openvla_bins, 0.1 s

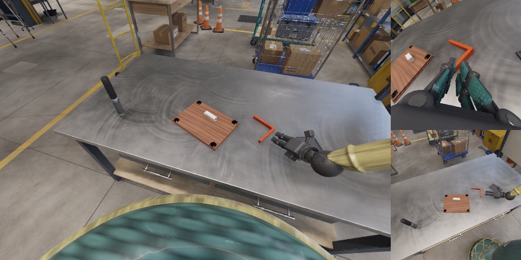R 386 40 737, -20 -30 93, 77 53 34, 12. Camera 663, 0 -64 -77

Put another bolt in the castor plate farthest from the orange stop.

144 132 124 136 129 107 27
